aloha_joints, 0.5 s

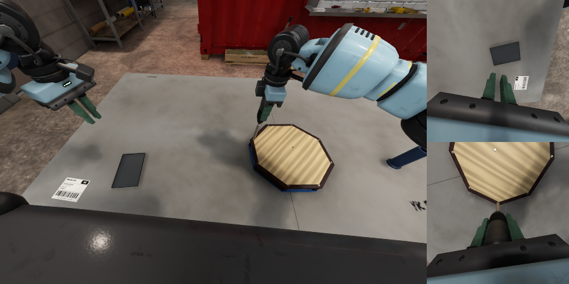R joints 118 26 -87 81 -90 94 -35, 577 -136 194, 0 -1 -100, -100 0 0, 36. L joints 106 67 -61 111 -87 110 -63, 450 371 256, -1 0 -100, -96 28 1, 12. Torso joints 404. Base. Head 5 54. Camera 188 6 539, 58 5 -81, 9 -100 0
[1.855, 1.168, -1.068, 1.933, -1.524, 1.918, -1.101, 0.11, 2.059, 0.447, -1.518, 1.414, -1.571, 1.634, -0.608, 0.33, 0.404, 0.000, 0.000, 0.000, 0.086, 0.944]

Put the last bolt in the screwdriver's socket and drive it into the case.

[1.855, 1.168, -1.068, 1.933, -1.523, 1.917, -1.101, 0.11, 2.058, 0.448, -1.517, 1.411, -1.572, 1.633, -0.612, 0.00, 0.404, 0.000, 0.000, 0.000, 0.086, 0.943]
